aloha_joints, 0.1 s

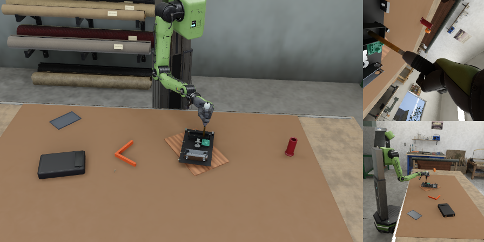R joints 7 12 95 -16 -76, 636 -281 967, 77 -63 -9, 63 77 -2, 0, tips 35 64 103, 20 37 68, 5 37 68, -10 34 61. Torso joints 759. Base. Camera 1659 -1142 1953, -65 46 -60, 55 84 4
[0.114, 0.202, 1.656, -0.285, -1.329, 0.00, 0.035, 0.064, 0.103, 0.020, 0.037, 0.068, 0.005, 0.037, 0.068, -0.010, 0.034, 0.061, 0.759, 0.000, 0.000, 0.000]

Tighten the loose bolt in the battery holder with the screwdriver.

[0.116, 0.200, 1.650, -0.285, -1.332, 0.00, 0.034, 0.065, 0.102, 0.021, 0.045, 0.057, 0.005, 0.046, 0.057, -0.010, 0.044, 0.054, 0.759, 0.000, 0.000, 0.000]
